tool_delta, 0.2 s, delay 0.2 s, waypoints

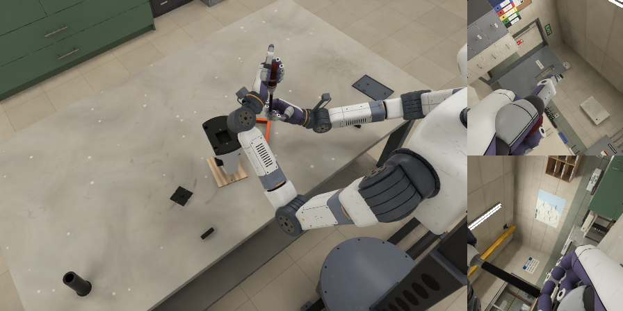R 60 932 830, -67 -38 -64, -65 -10 75, 0, tips 18 40 106, 19 53 107, 7 44 67, -10 41 60, -21 40 55. L 125 741 844, 95 -18 27, 30 16 -94, 0, tips 68 -94 79, 22 -39 77, 5 -36 73, -11 -32 68, -29 -43 73. Base. Camera 1165, -5 81 58, 100 6 0

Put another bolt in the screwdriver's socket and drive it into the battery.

R500499499500495502500t500502499i500499500m500500500r500500500l500500500 L500500501t496498501i500500496m500498494r499498496l500500499 B500500500
